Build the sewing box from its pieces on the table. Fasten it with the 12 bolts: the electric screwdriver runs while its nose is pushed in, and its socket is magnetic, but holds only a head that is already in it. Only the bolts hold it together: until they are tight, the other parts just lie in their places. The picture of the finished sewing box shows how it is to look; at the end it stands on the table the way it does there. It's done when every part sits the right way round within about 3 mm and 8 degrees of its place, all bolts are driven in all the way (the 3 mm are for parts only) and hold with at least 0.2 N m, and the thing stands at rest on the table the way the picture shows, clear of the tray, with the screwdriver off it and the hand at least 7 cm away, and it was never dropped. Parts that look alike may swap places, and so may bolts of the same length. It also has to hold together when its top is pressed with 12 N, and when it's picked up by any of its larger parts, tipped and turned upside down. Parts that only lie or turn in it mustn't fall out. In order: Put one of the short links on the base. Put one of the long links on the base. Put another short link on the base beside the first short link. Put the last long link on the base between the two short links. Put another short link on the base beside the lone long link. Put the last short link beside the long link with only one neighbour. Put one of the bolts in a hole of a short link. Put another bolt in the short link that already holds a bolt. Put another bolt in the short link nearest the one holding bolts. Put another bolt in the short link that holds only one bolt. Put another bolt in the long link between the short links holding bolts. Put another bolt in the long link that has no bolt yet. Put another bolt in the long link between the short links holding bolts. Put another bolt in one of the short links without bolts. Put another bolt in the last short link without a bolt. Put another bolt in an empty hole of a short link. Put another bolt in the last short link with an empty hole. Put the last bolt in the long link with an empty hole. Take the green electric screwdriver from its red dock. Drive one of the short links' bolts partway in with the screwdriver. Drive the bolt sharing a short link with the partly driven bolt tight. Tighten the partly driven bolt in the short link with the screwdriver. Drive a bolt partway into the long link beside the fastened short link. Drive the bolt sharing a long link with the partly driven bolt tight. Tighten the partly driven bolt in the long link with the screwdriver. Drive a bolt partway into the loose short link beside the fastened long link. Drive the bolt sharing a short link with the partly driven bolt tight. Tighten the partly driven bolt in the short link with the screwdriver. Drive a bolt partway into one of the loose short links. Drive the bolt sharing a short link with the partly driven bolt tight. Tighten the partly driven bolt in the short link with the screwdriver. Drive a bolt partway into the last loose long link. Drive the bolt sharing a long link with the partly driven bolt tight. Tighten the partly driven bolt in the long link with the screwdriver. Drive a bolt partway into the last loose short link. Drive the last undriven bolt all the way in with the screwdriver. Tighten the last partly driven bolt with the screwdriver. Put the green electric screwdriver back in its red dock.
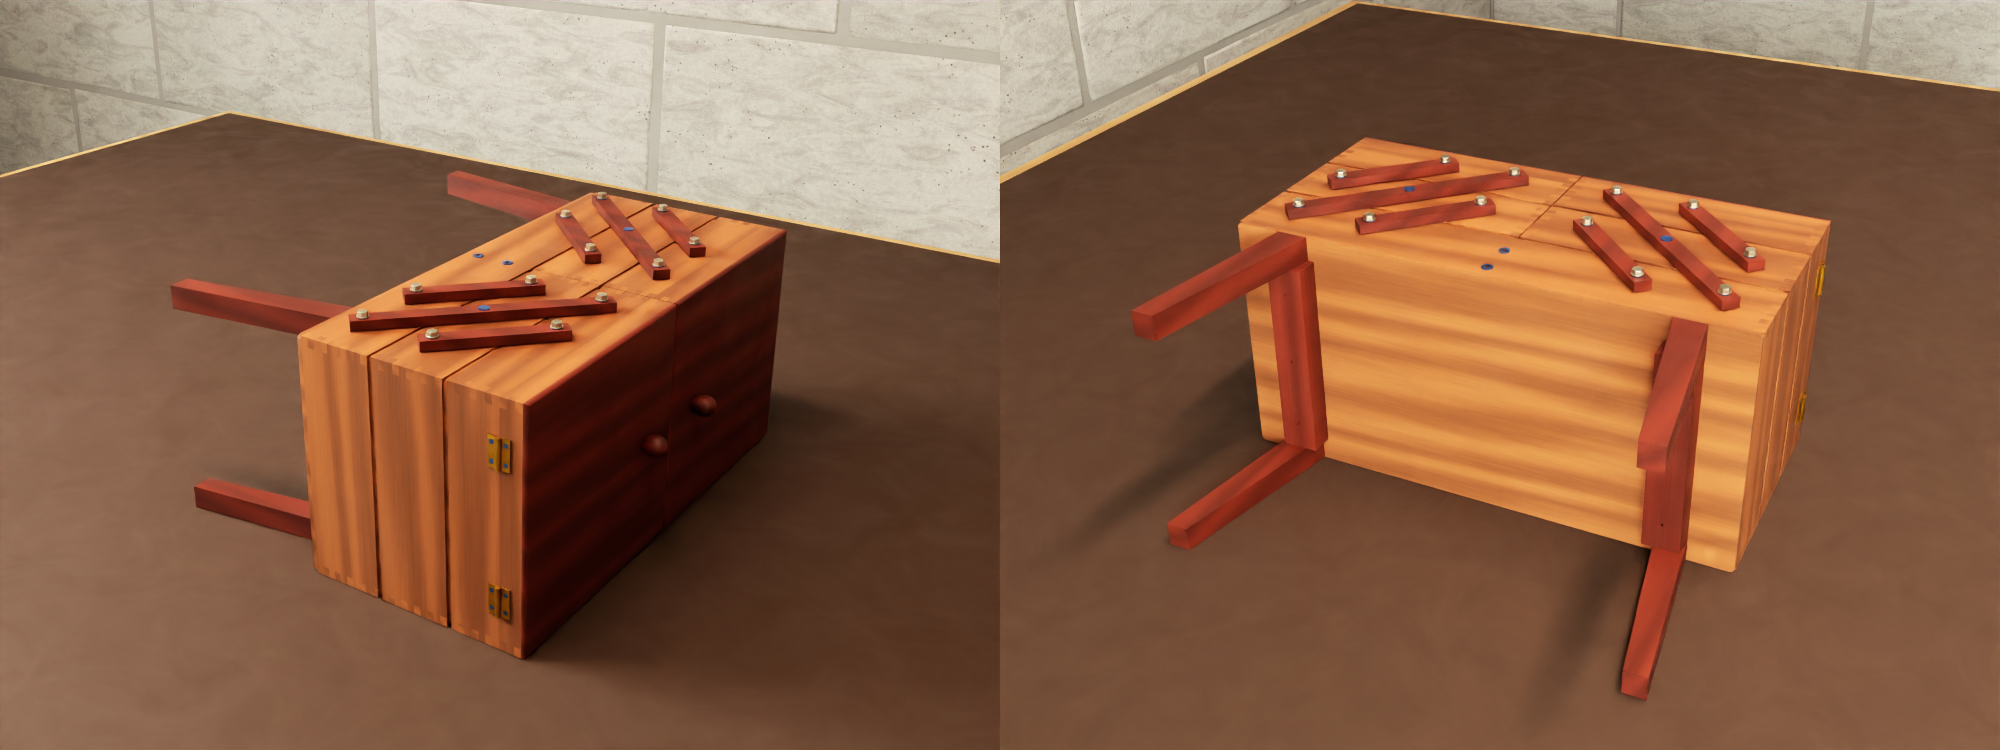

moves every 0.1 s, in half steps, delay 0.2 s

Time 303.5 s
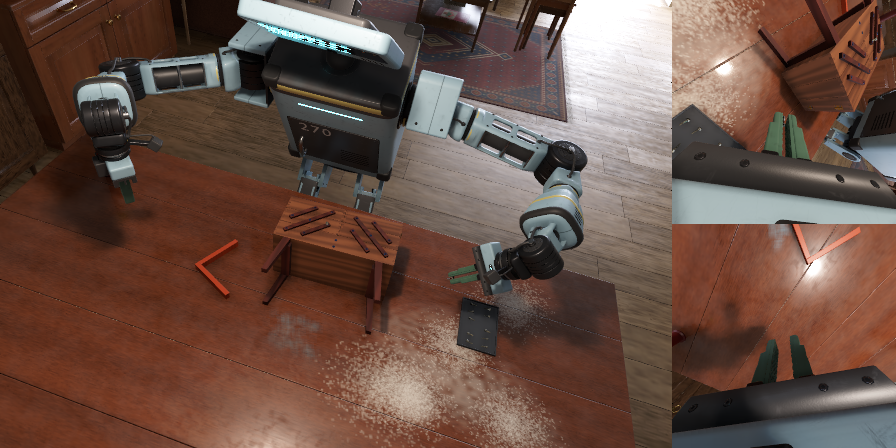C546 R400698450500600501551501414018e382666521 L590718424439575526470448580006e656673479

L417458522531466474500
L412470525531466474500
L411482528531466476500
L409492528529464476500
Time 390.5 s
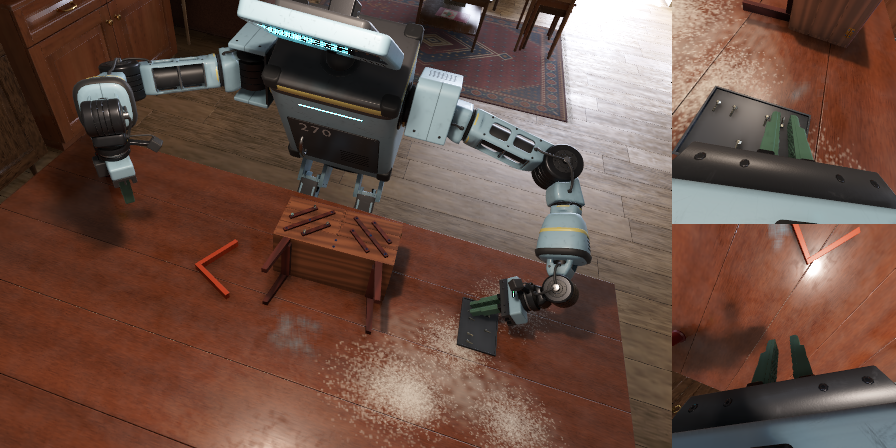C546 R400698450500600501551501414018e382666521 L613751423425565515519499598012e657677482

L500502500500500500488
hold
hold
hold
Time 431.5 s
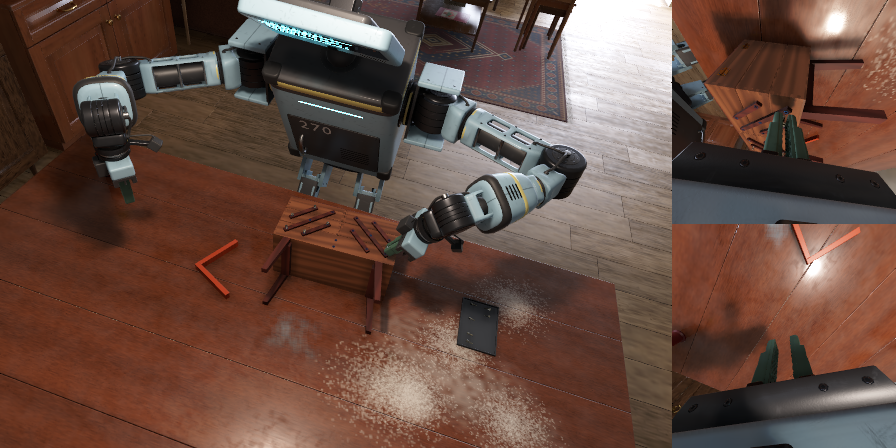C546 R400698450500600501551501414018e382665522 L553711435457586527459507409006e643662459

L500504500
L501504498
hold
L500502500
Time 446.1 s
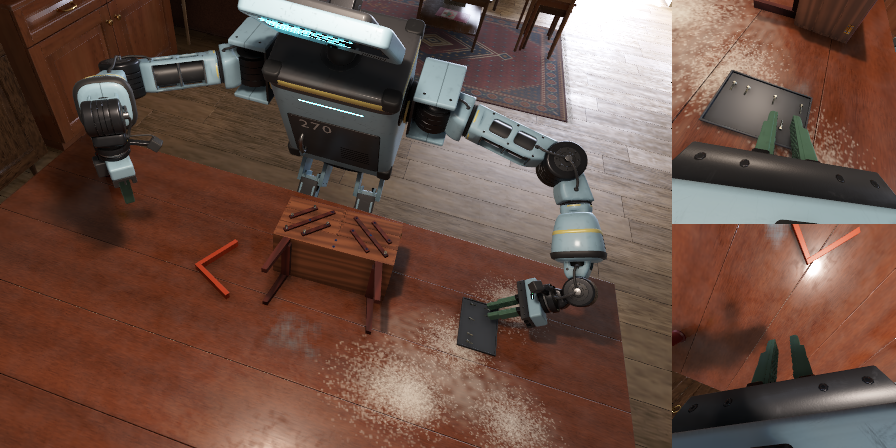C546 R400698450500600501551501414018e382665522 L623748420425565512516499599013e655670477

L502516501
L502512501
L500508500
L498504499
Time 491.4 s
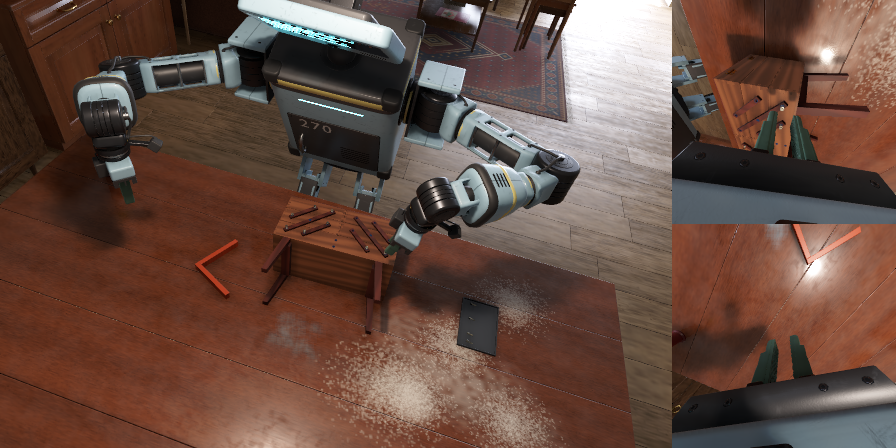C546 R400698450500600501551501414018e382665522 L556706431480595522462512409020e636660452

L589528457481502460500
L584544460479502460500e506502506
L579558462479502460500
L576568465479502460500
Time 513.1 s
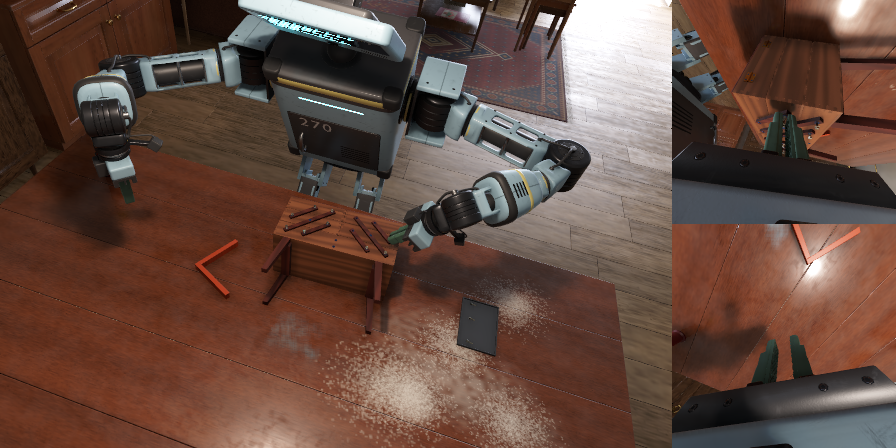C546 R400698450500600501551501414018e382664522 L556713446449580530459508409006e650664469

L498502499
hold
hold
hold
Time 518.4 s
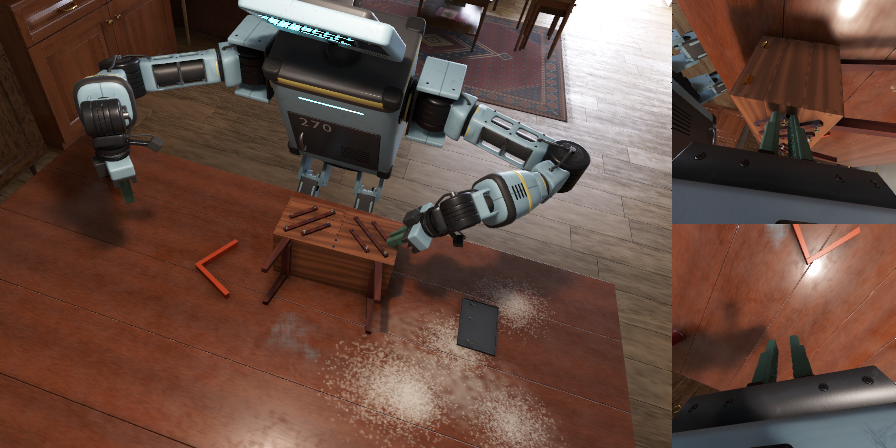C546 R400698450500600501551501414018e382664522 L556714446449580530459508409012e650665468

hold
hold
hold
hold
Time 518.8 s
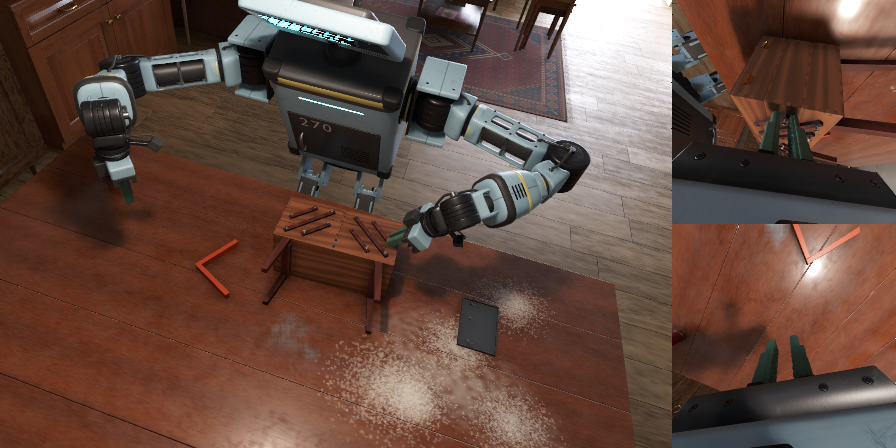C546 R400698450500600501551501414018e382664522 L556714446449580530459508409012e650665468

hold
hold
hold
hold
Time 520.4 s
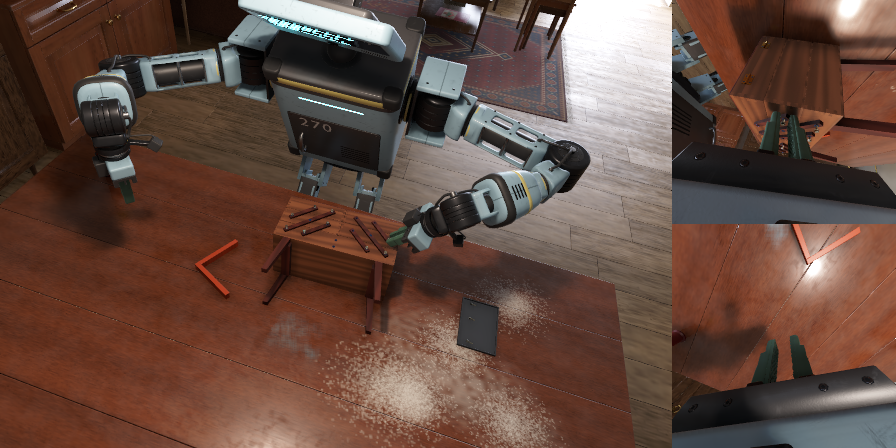C546 R400698450500600501551501414018e382664522 L556714446449580530459508409012e650665468

L503476497499500496500e497486495
L509470490497500491508
L521468481493500483500
L535474469490500474500
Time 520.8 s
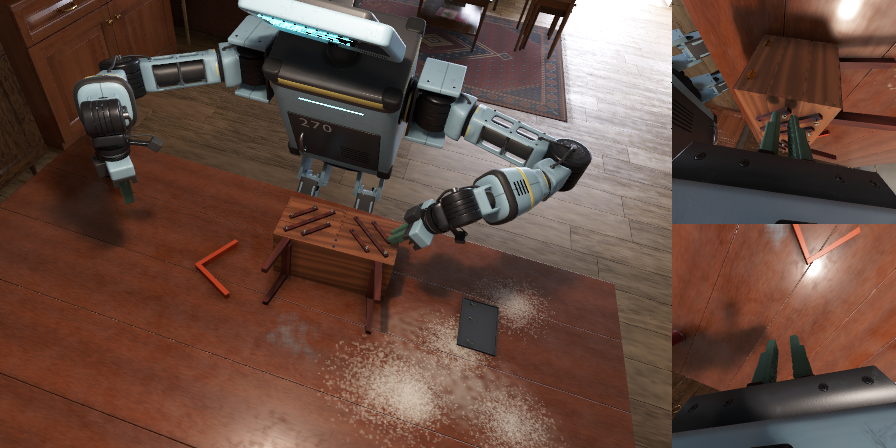C546 R400698450500600501551501414018e382664522 L556711445451582530459508409012e650663468

L555486452486500466500
L567496441483502461500
L574506438482500457500
L575518436481500454500
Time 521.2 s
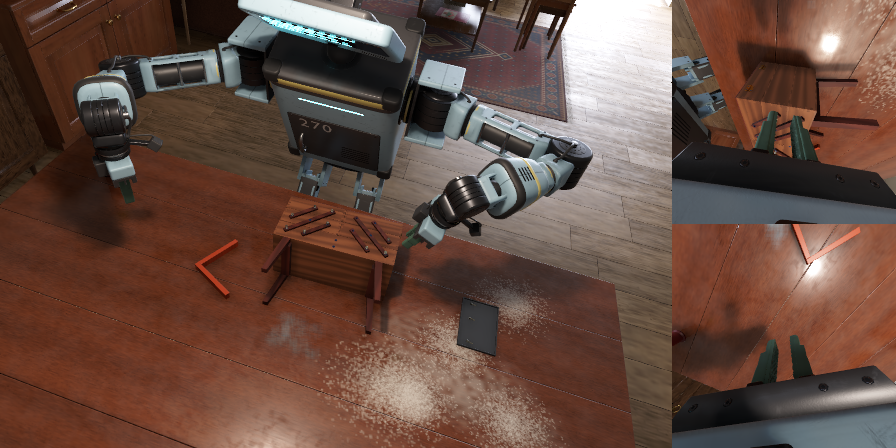C546 R400698450500600501551501414018e382665522 L566706437469593522461508408020e649660466

L571534441480500456500
L566548445480500456500e486498483
L562560450478500455500
L559568452478502455500
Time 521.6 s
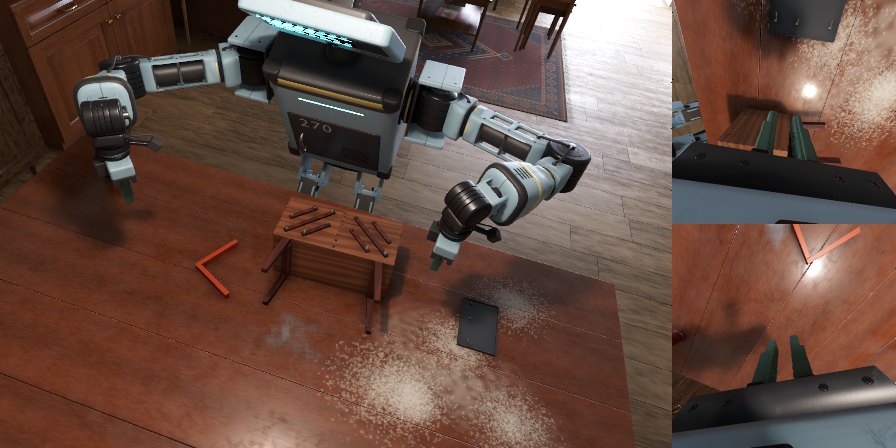C546 R400698450500600501551501414018e382665522 L581711424500600508463508407020e646660462

L559574454478500455500
L557572451478500455500
L561570452478502455500
L561568454478502457500
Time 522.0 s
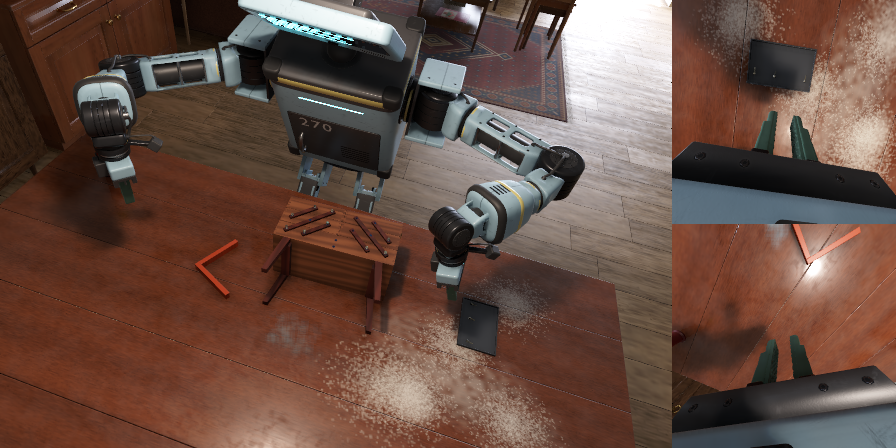C546 R400698450500600501551501414018e382664522 L594725414533594493466505406020e642662458

L553566458479502462500e471524474
L541562465483502467500
L527552473488502477500
L517542485492500487500
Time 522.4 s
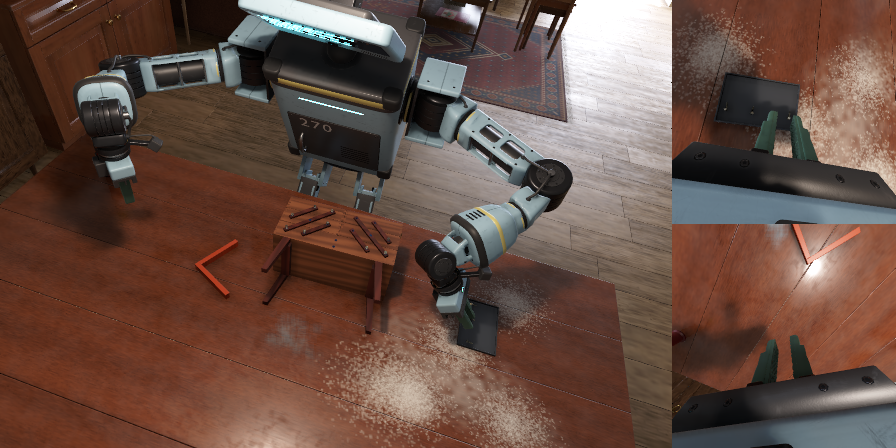C546 R400698450500600501551501414018e382664522 L606739404559578480466501406020e636667452

L508530494496500492500
L503516499
hold
L499502502
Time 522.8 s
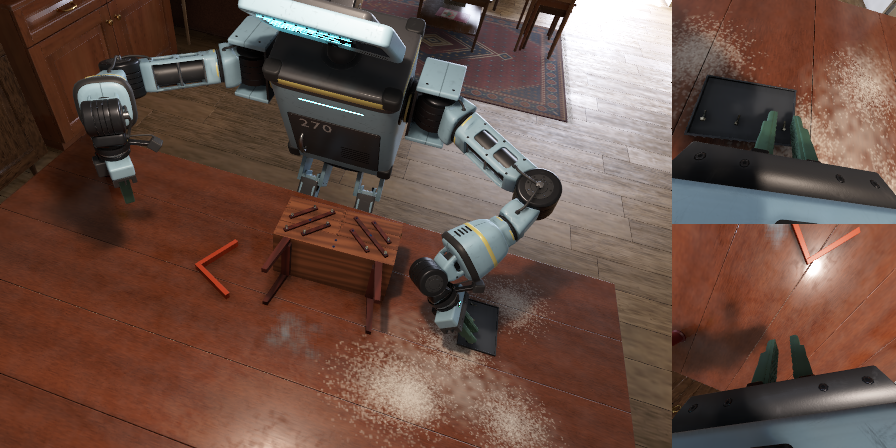C546 R400698450500600501551501414018e382665522 L609747401566571476466500406020e632672449

hold
hold
hold
hold
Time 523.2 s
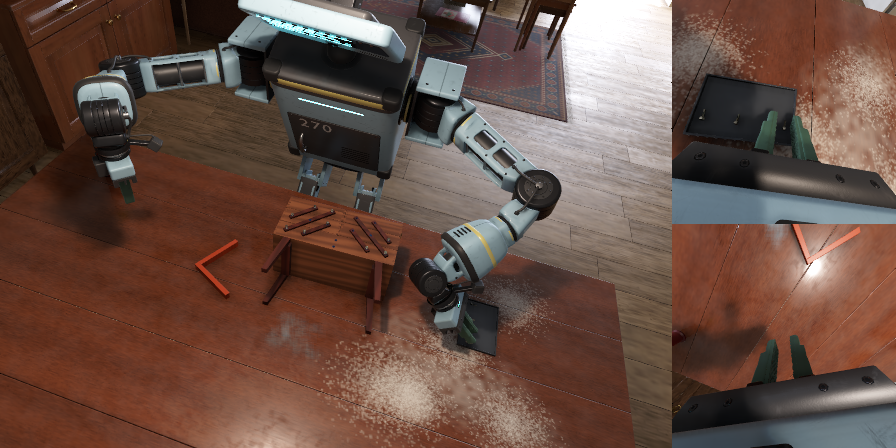C546 R400698450500600501551501414018e382665522 L609747401566571476466500406020e632672449

hold
hold
hold
hold
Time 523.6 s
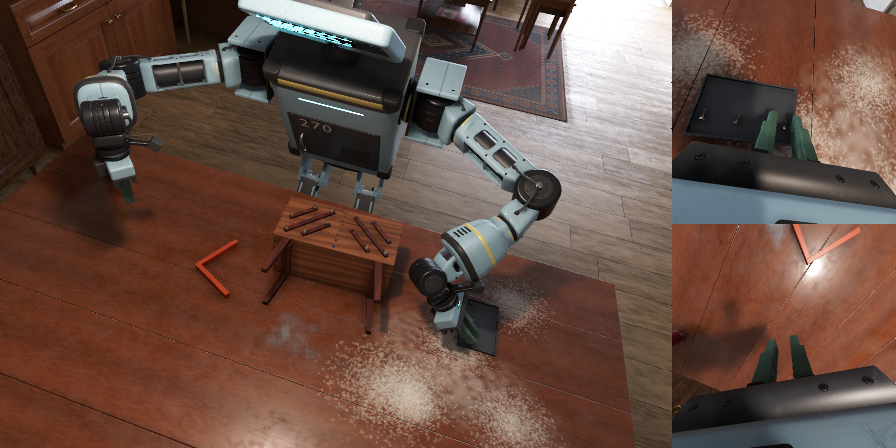C546 R400698450500600501551501414018e382665522 L609747401566571476466500406020e632672449

hold
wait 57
L501502498500500500490
L499508496
L497514495
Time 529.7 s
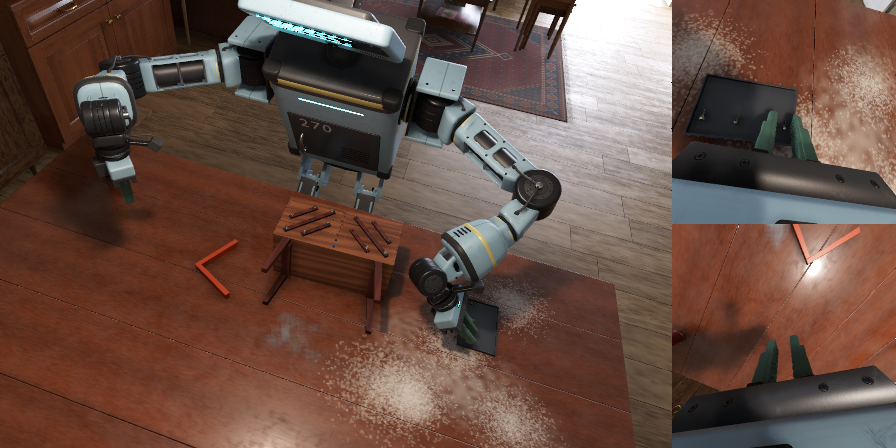C546 R400698450500600501551501414018e382665522 L609747401566571476466500406020e632672449

L499514497
L500510500500498500500
L501506504
L500502506
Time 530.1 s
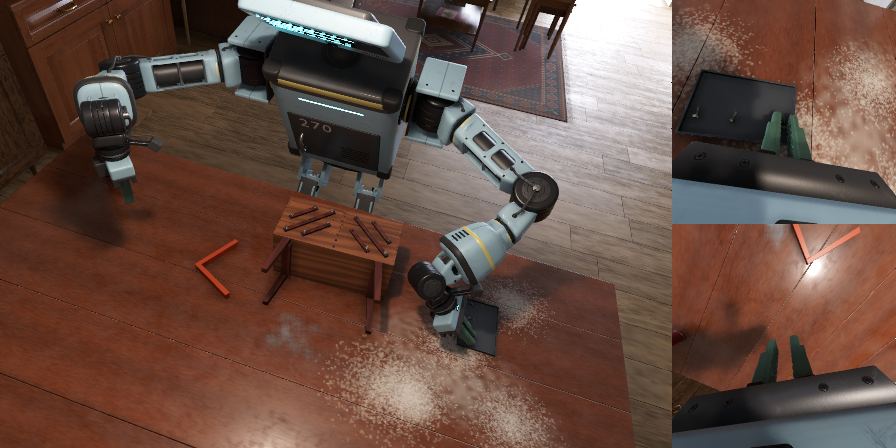C546 R400698450500600501551501414018e382665522 L609750400566571476466500406010e631673449

hold
L499502502
L500506500
L500508500
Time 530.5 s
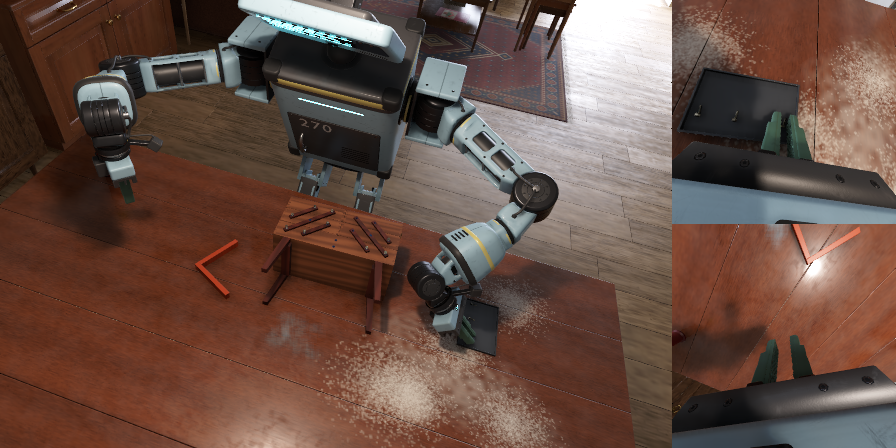C546 R400698450500600501551501414018e382665522 L609750401566571477466500406010e631674449

hold
hold
L500502500500500500490
hold
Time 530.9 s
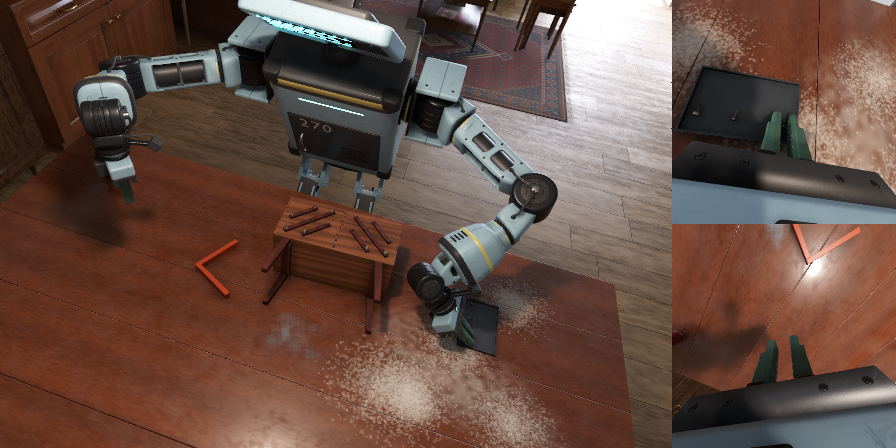C546 R400698450500600501551501414018e382665522 L609751401566571477466500406010e630674448

hold
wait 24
L500498500
L500492500
L497480503502504501500
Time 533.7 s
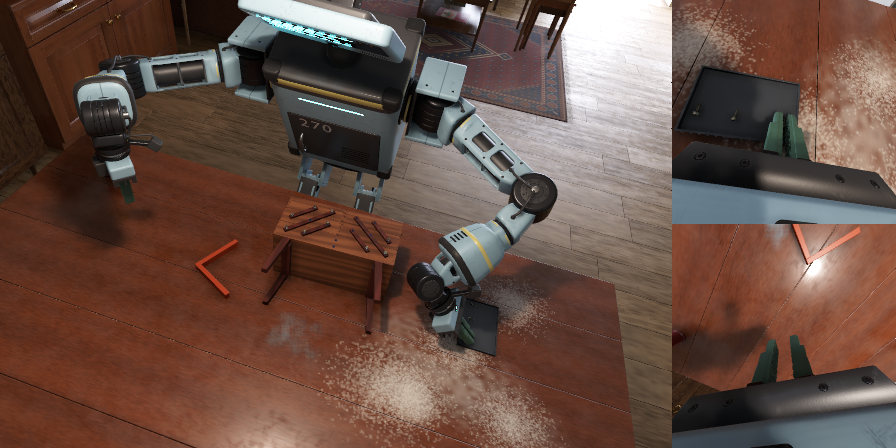C546 R400698450500600501551501414018e382665522 L609751401566571477466500406006e630674448

L492466506507510498500
L484452512514518494500e506472500
L475442519523528493500
L467438523530538491500
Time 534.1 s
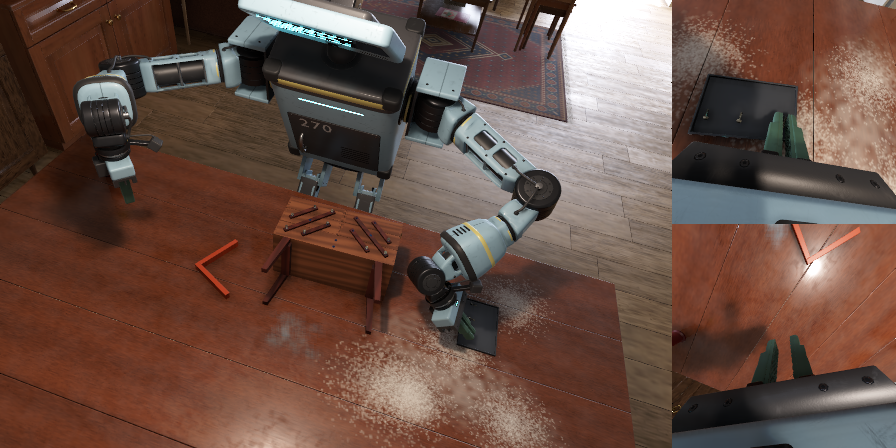C546 R400698450500600501551501414018e382665522 L608746402565572476461504408006e632672449

L460434527537548489500
L455434528540552486500
L455434528541552484500
L453434529541552484500e483458488
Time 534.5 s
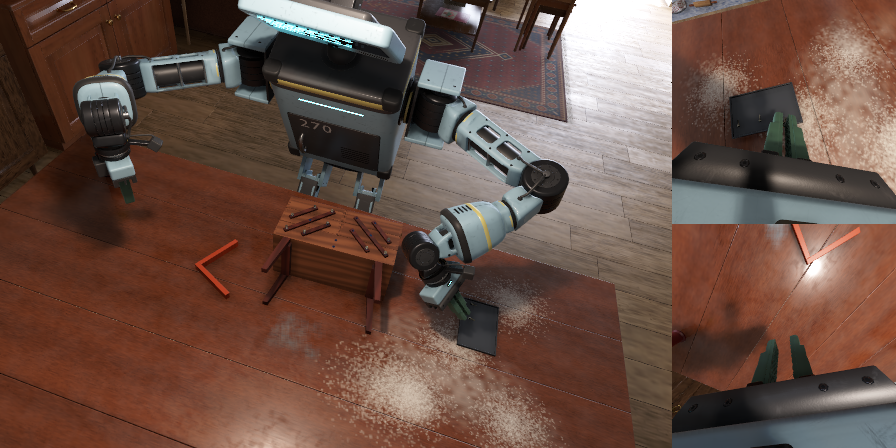C546 R400698450500600501551501414018e382665522 L600732408563573473436528428006e633666449

L453434529540552486500e477442486
L453436529538552485500e473430487
Re500504500 L454438532538552485500e470436488
L450440530536552484500e463432490
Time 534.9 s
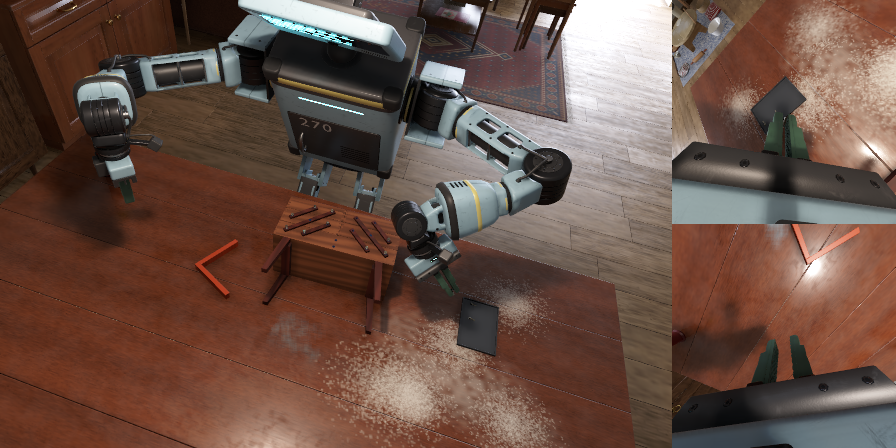C546 R400698450500600501551501414018e382664522 L590718414560574471421553470006e629656447

L449456534537552482500e457444489
L440460536535552484500e450448486
L437480541536552484500e438448484
L434494544537554482500
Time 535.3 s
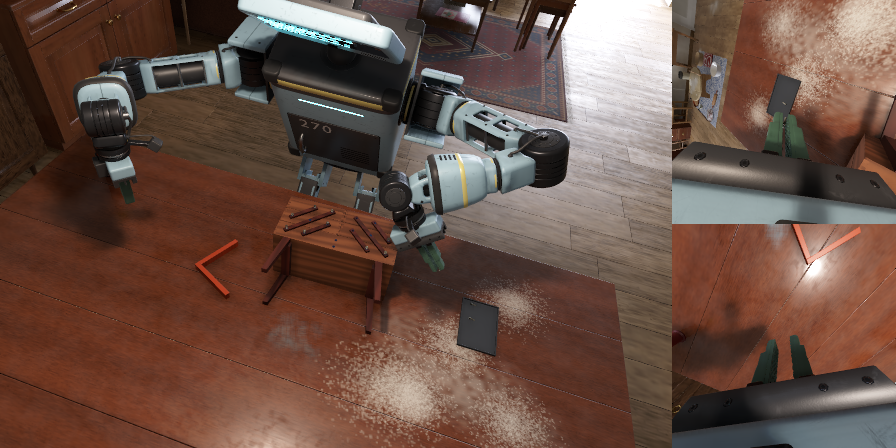C546 R400697450500600500551500414018e382665522 L579705421558575468426564518006e622642445

L431494545535554482500
L428500548533554481500e419476483
L428502548533554481500e409460490
L426500548533554481500
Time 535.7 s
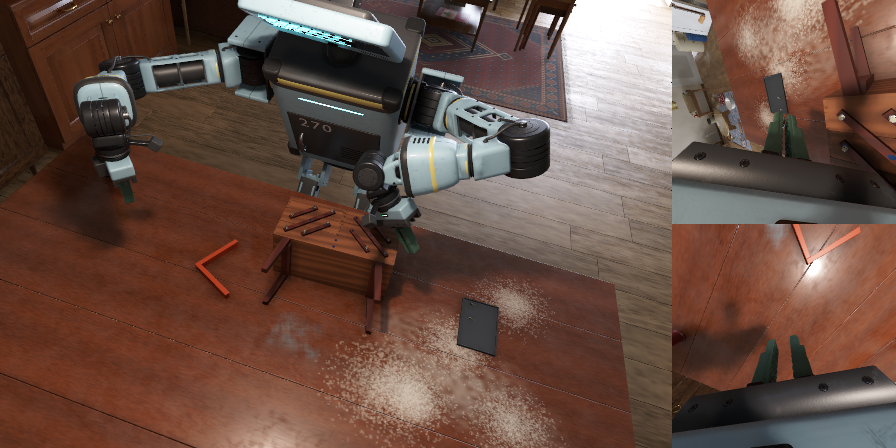C546 R400698450500600501551501414018e382665522 L564704431554576465451562561006e608634441

L426498548533554481500e414486494
L427504550534554479500
L426502548534556479500e410484507
L433506546531552481500e414480515
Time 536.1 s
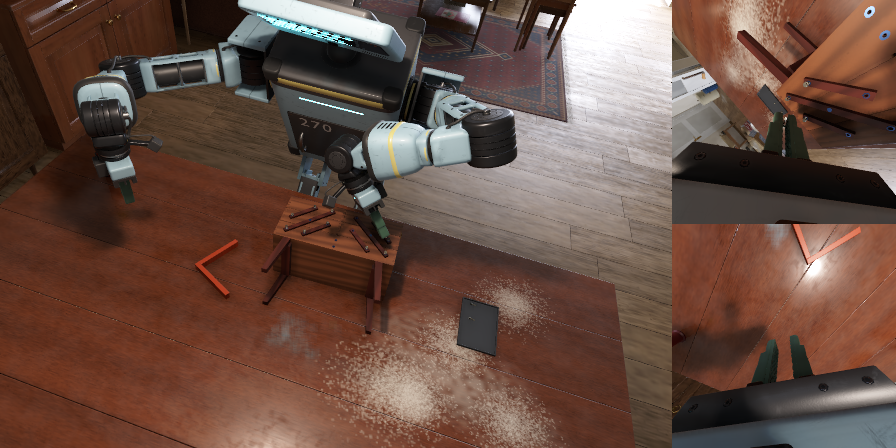C546 R400698450500600501551501414018e382665522 L548704441551577463492548587006e588628438

L444512539526546483500
L457518528521536488500
L471524518514526490500
L484524510508514494500
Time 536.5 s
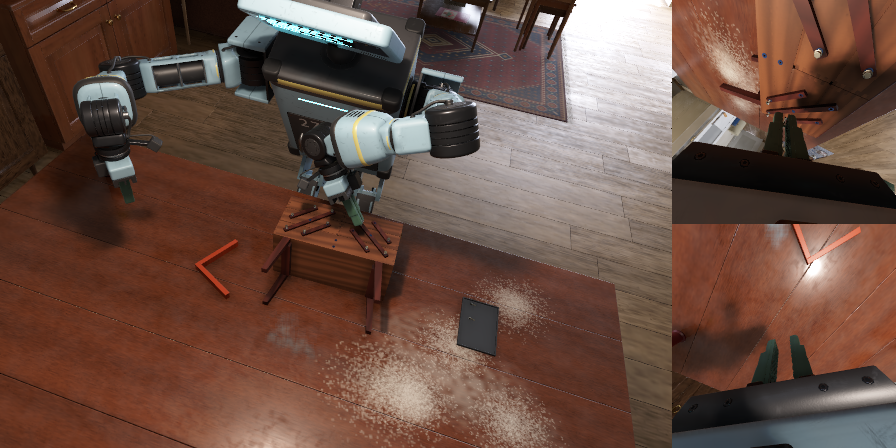C546 R400698450500600501551501414018e382665522 L534706451548578461531526591006e569627440

L492518504503506499500
L498510499
hold
hold
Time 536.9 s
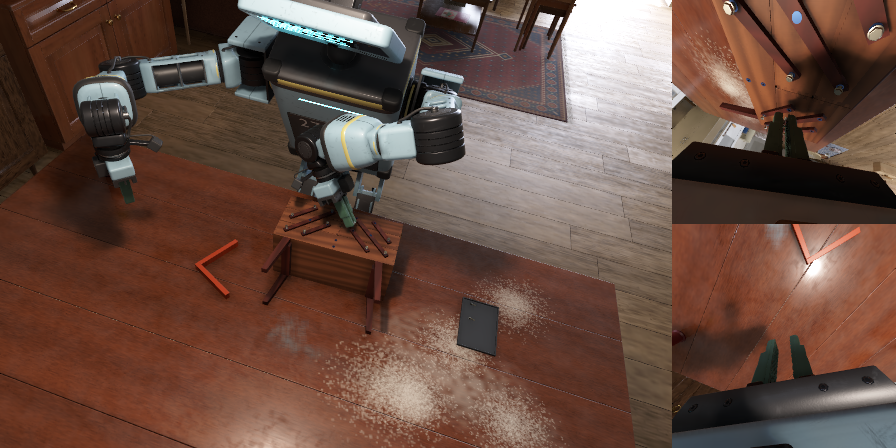C546 R400698450500600501551501414018e382665522 L531710453548578460541520589006e563630439

hold
L500500500
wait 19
L500502500
L502506501
L503512503
L501512503
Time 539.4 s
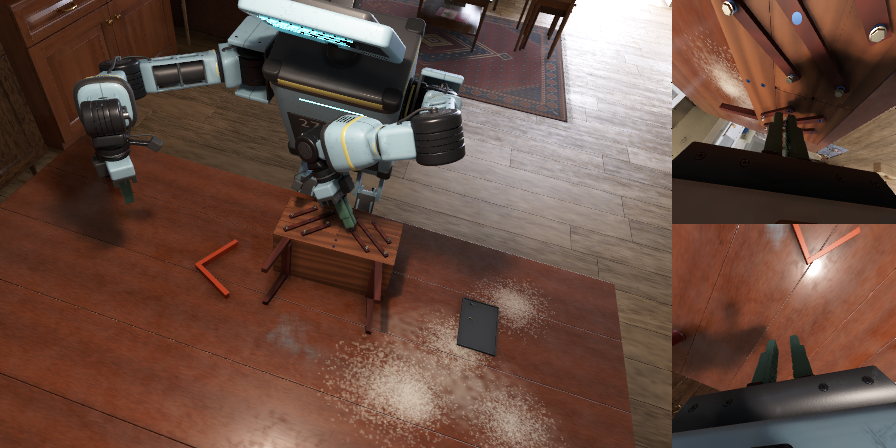C546 R400698450500600501551501414018e382665522 L531711452547578460541521589006e563631439

L500510500
L498506499
L498504499
L500504500
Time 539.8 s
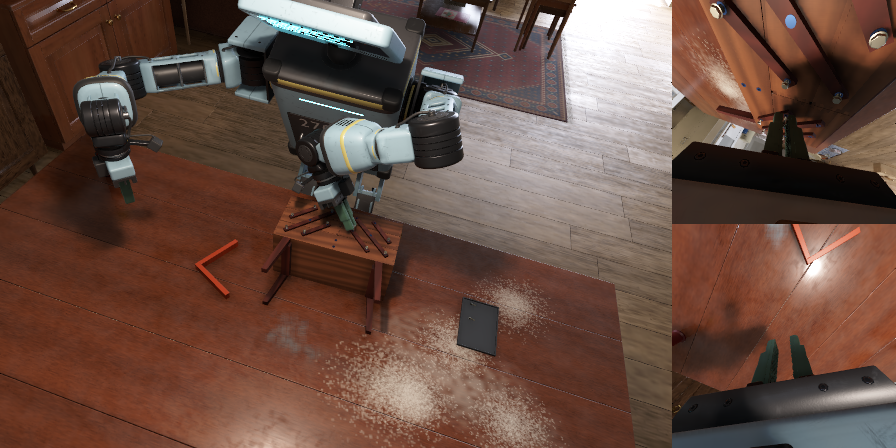C546 R400698450500600501551501414018e382665522 L531713453548578460541521589006e563632439

hold
L500502500
hold
L498502499
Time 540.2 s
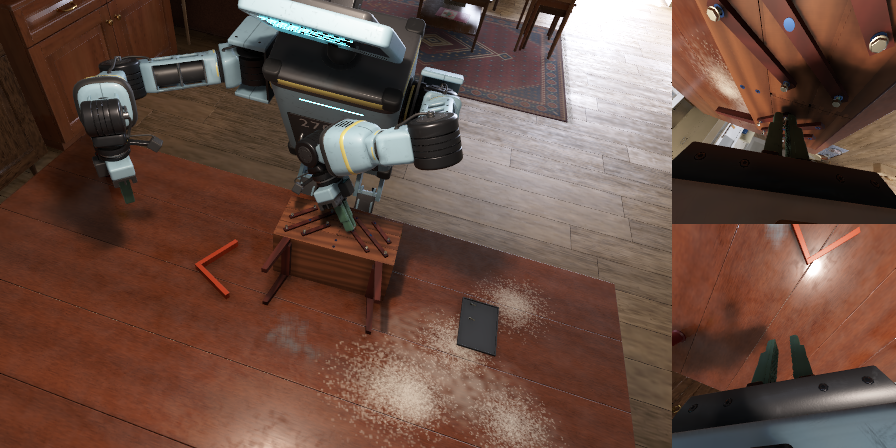C546 R400698450500600501551501414018e382665522 L531714453547578460541521589006e562633439

hold
hold
hold
hold
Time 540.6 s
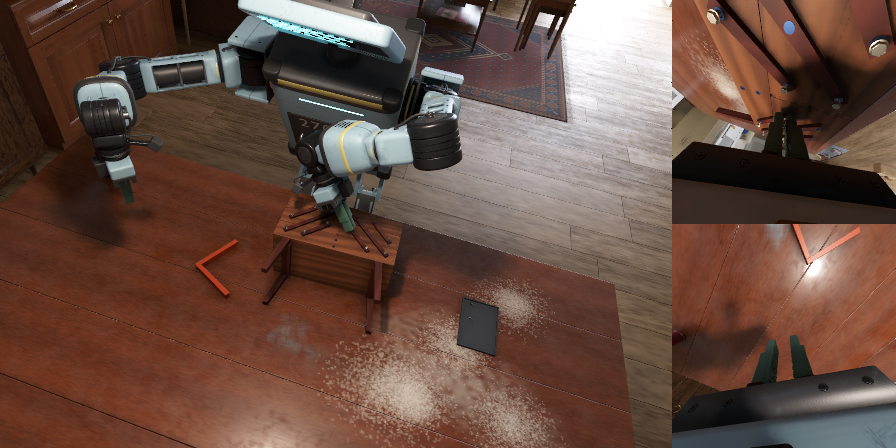C546 R400698450500600501551501414018e382665522 L531714452547578460541521589006e562633439

hold
hold
hold
hold
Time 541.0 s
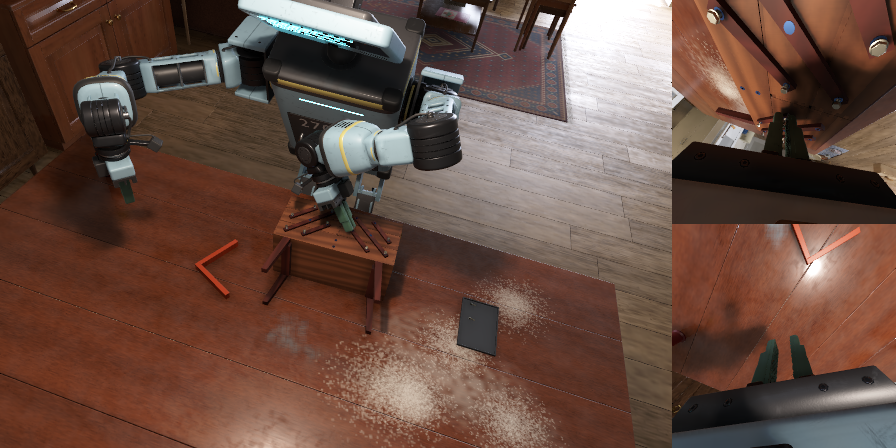C546 R400698450500600501551501414018e382665522 L531714452547579460541521589006e562633439

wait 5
L500502500
hold
hold
L498500499500500500514
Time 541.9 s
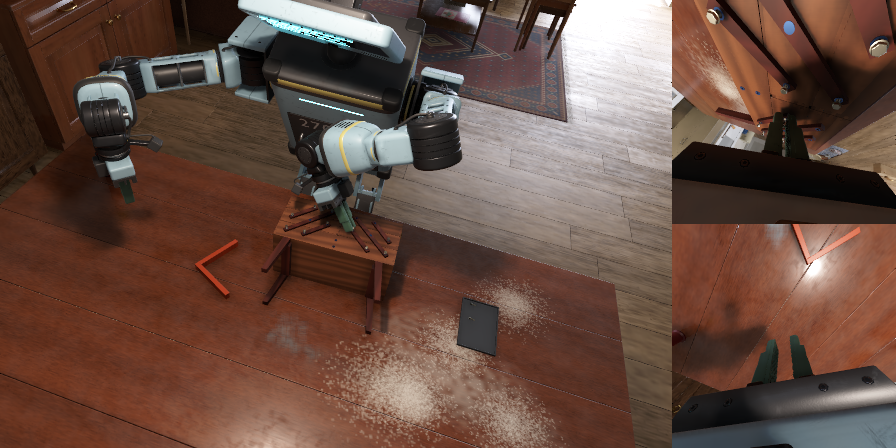C546 R400698450500600501551501414018e382665522 L531714452547579460541521589006e562633439

L498500499500500500506
L500500500
hold
hold
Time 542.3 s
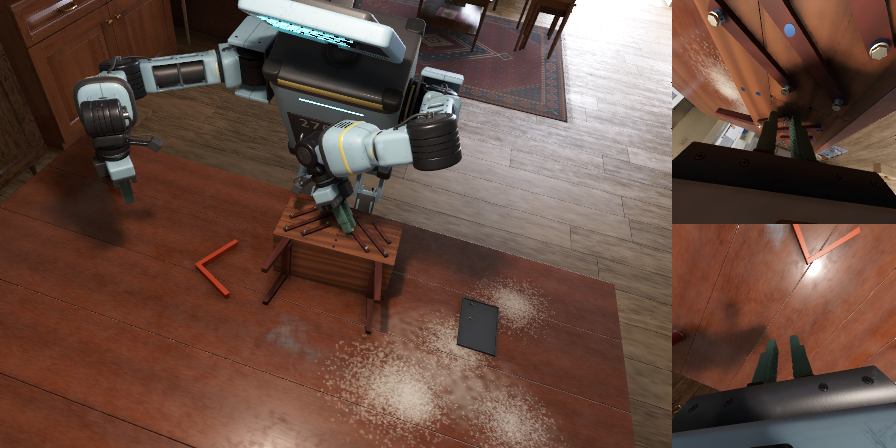C546 R400698450500600501551501414018e382665522 L531714452547578460541521589012e562633439

hold
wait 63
L500494500
L500488500e503486505
L503476499497496501500
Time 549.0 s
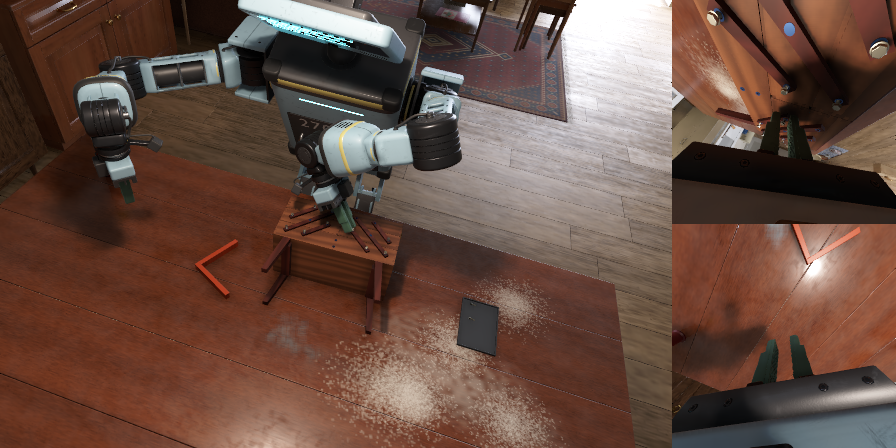C546 R400698450500600501551501414018e382665522 L531714452547579460541521589012e562633439

L506466500494488505508
L519462493489478509500
L533468488481468513500
L549478478476456516500
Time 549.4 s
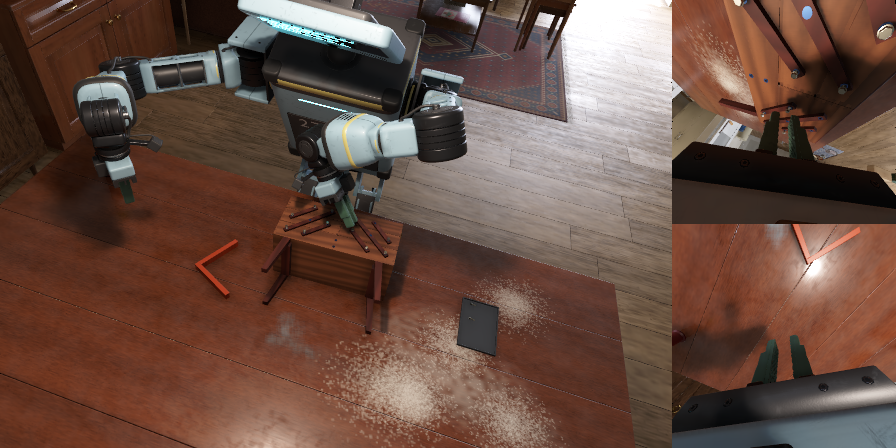C546 R400698450500600501551500414018e382665522 L532708452548579461535525591020e564629440

L563490472473448519500
L574498467469444519500e573486502
L576500465466444521500
L575500467466444521500
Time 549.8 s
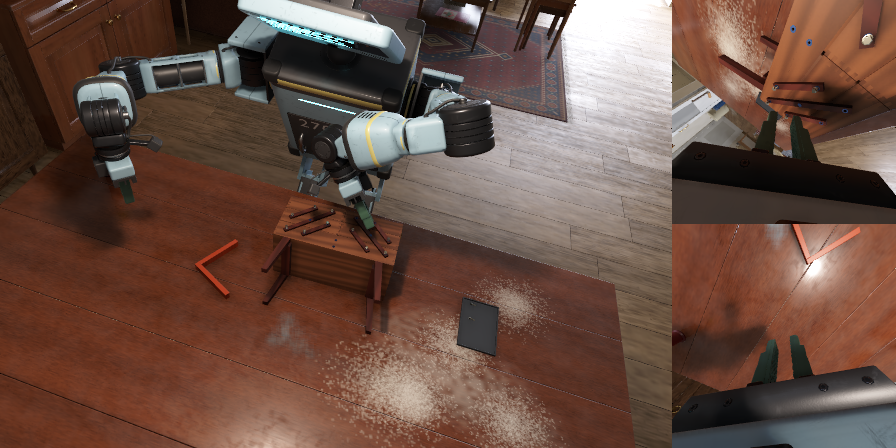C546 R400698450500600501551501414018e382665522 L544704447551578463498544590020e576625440

L577500468467444519500
L579500469467444519500e582500513
L580498467465444518500
L578502466465444518500e589520518
